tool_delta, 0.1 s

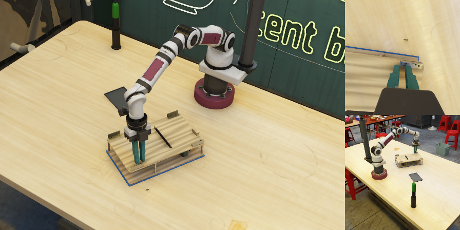R -47 1208 1138, 7 99 -15, -83 -2 -56, 11. Camera 1301, 4 66 75, 100 -5 0

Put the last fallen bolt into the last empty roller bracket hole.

R501500497500500500500
